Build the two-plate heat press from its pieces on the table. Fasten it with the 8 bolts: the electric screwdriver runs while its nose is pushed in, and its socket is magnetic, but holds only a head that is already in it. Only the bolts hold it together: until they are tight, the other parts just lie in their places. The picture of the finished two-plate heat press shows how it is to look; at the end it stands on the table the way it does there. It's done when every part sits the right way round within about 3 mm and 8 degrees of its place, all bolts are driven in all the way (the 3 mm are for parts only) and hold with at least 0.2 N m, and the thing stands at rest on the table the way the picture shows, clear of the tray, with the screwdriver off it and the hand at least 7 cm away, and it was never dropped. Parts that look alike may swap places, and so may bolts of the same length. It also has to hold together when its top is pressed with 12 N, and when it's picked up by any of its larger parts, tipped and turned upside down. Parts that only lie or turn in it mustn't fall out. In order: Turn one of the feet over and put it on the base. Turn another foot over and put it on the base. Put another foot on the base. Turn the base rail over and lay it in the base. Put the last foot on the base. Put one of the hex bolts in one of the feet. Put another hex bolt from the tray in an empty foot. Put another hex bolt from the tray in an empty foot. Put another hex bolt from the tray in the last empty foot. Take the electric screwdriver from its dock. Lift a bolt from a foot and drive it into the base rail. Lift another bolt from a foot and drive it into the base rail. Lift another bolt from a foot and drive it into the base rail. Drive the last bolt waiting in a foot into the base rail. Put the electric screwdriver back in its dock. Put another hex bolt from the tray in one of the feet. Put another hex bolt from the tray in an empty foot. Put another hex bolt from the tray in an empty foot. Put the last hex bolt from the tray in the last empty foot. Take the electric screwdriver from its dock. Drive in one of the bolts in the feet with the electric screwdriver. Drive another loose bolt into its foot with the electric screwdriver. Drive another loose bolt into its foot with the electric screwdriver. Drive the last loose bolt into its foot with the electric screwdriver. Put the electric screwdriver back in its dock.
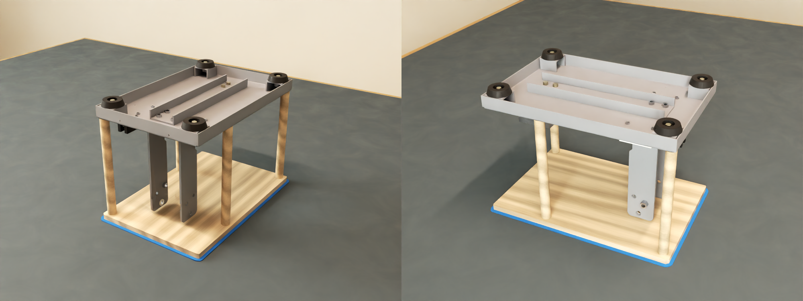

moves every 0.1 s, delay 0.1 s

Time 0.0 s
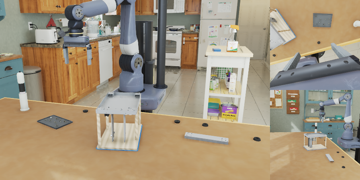C516 R431548546500600501405500530110e487465604

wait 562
R500499501500502500500
R501498503498506501500
R502501505496512502493
R502512506494521503500
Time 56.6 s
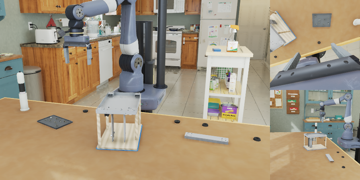C516 R431548547499600498408500539106e489465606

R501521506493528504489
R500524507493531505500
R500523507493531506492
R499522507494531507500
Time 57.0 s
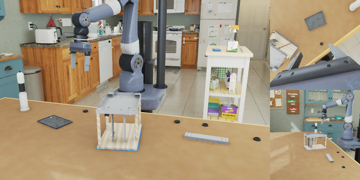C516 R432558549488599490433500574087e493465609

R499521507495531507493
R499521507496531508500
R499521507497531509492
R500520507497531509500
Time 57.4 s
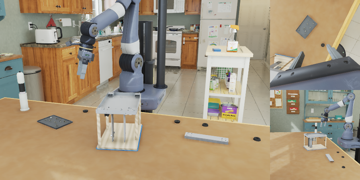C516 R431567552472596494474499597072e494465610

R500521508498531509492
R500521509500530509500
R500522510501531509490
R501524511502531509500
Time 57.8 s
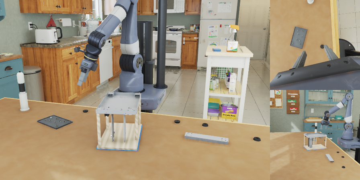C516 R431576556459591509520499598056e489465603

R501527511502529508495
R502533511502521506500
R503539512501513503500
R504539511500506501500
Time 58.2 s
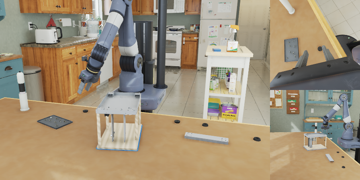C516 R432591561457586525550499587051e480469586

R503533508
R503526505
R501517502
R500510501
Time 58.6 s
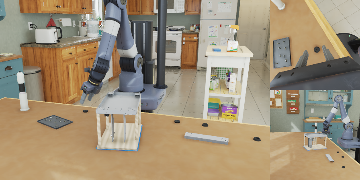C516 R433602563457586526551500586051e474473576

R500504501
hold
R500500500
hold
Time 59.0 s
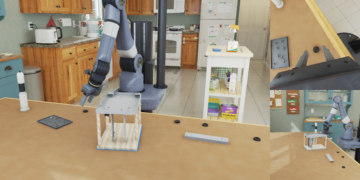C516 R433604563457586526551500586051e473474575

hold
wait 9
R500501501500500500491
R499507502
R498514502500500500490
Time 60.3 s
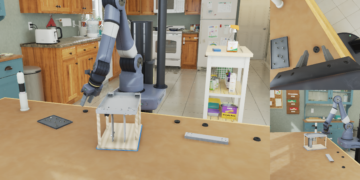C516 R433605564457586526551500586041e472475573

R498518502
R498518502
R498513501
R499507501
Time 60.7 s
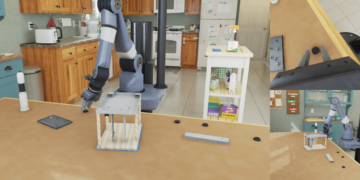C516 R432612564457586526551500586038e468479567

R500505501
R500503500
R500502500
R500502500
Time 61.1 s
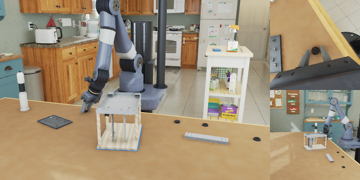C516 R432614564457586526551500586038e467481565

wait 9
R500500501
hold
R500500501500500500497
R500500501
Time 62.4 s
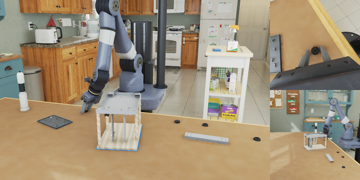C516 R432614564457586526551500586036e467481565

R500500501500500500497
hold
R500500500500500500497
hold
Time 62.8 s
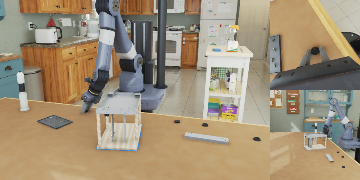C516 R432614564457586526551500586030e467481565

R500500500500500500497
hold
hold
hold
R501497501498499497500
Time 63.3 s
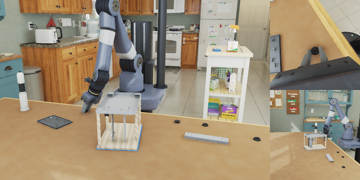C516 R432614564457586526551500586028e467481565

R501491501495496491500
R501488501493494487500
R501491500492493484500
R502495500492492483500
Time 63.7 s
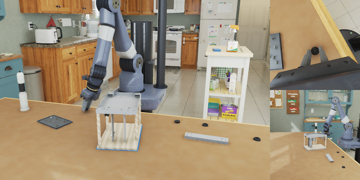C516 R432611564469593517545499589028e466475577

R501496500493492484500
R501496500493491483500
R501497500493491482500
R502498500493491480500
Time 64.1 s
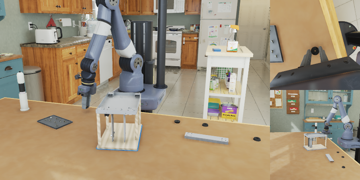C516 R433609565492600504534499594028e463473585

R503498500493489476500
R503498499493488473500
R503498499493488471500
R503499500495488471500
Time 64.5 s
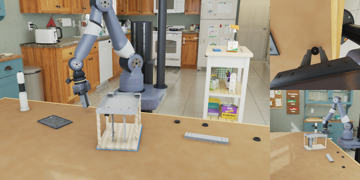C516 R434608564529596495519499598028e450479586

R503500501497487472500
R504502501498488472500
R504503501500488471500
R503504501501488471500
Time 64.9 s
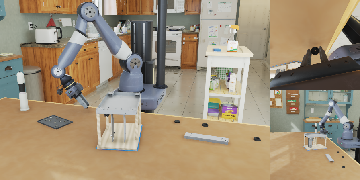C516 R435609564567575500500500600028e432494581

R503505501502488472500
R503506501502491478500
R503507500502495488500
R502507501501498495500
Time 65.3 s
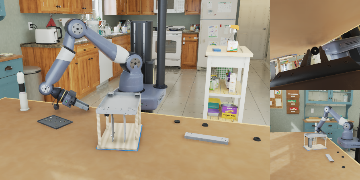C516 R436611564588546513485500599028e422511575

R501505501
R500503500
R500501500500499500500
R499501500
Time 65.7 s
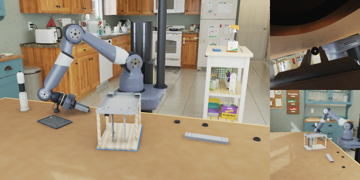C516 R436613564589543514484500599028e421513574

R498501500
R497501500
R498501500
R498501500499500506500
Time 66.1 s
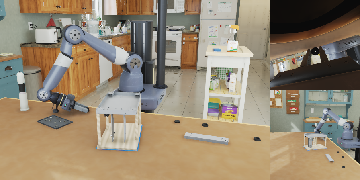C516 R435613564589543515483500599028e420514574

R498501500497500517500
R498501500496500526500
R497501500495501530500
R496502500495500531500
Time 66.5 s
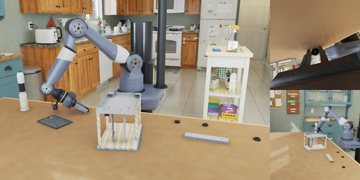C516 R434614564574566512484500599028e430499577

R496502500495500531500
R496502499495500530500
R497502499495500531500
R497503500495500529500
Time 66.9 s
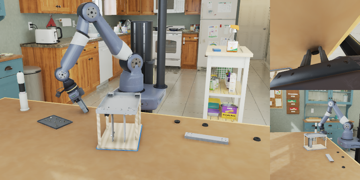C516 R433615564531595505483500599028e447483581

R497503500496500528500
R497502500497500521511
R498501500498500511500
hold
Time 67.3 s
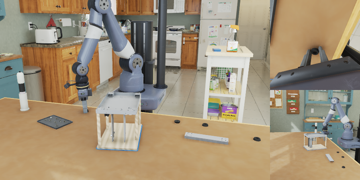C516 R432616564501600500483500599033e456478582

hold
hold
hold
hold
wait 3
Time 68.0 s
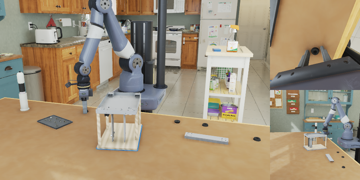C516 R432616564500600500484500599039e456478582

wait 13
R501500500500505500500
R501499500500516500500
R501498500500527500503
R501498500500533500500
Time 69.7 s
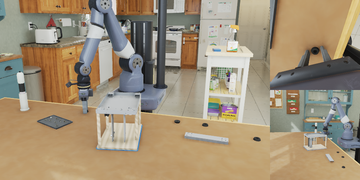C516 R432615564500600500500500600041e456477582

R501499500500534500496
R501500501500534500500
R501501501500530500500
R500501500500520500500
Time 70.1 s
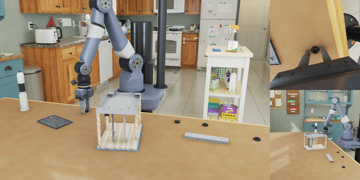C516 R433615564500600500548500588039e456477582

R500501500500511500500
R500502500500509500500
R500502501500508500462
hold
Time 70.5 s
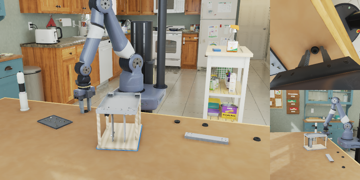C516 R433616564500600500564500577038e456478581

hold
hold
hold
hold
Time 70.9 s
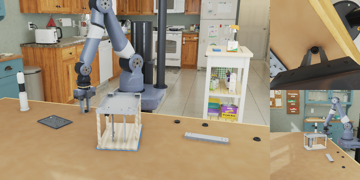C516 R433616564500600500565500576028e456478581

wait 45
R500499501
R500489502
R500476501500498500500
R501463500500494500500
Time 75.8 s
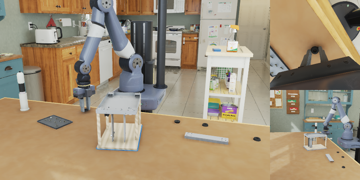C516 R433608564500600500564500577028e460475585

R502457497500490500500
R505458487500487500500
R509462476500486500500
R512469465500485500500
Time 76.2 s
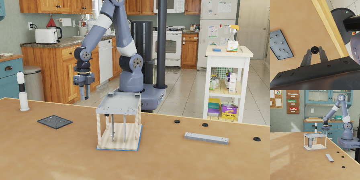C516 R435592559499600500550500587028e475468593

R514476460500484499500
R515481457500483499500
R516484457500483499500
R517486455499483500500
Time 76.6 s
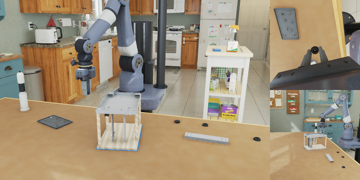C516 R441583540500600501527499596028e479468590

R517487455499483500500
R517488454499482499500
R517489454500482499500
R517488454500482500500
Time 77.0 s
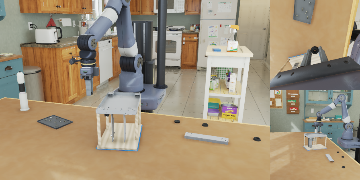C516 R449578520500600501501499600028e480470582

R517488456499483500500
R516487455499483499500
R516487455500483499500
R517488455500483500500
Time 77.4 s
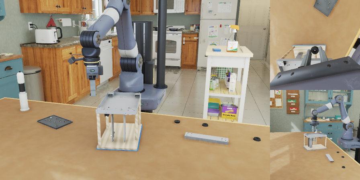C516 R457572498500600501472499596028e480474571

R517488456499484500500
R516488457499485500500
R515488458499486500500
R513491462500489500500
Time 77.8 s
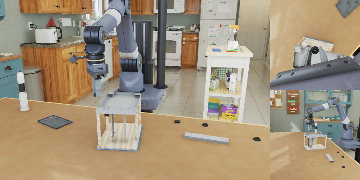C516 R464567479499600501452499587028e482481559

R511493468500492499500
R508497476499494499500
R505500485499496500500
R503501493
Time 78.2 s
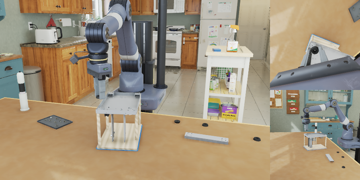C516 R467566470500600501445499583028e482487551

R502500497
hold
hold
hold
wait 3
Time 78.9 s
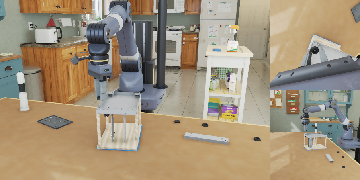C516 R468566469500600500445500583028e482488550

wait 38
R499500501
R499506501
R499512501
R499514502
R499513501
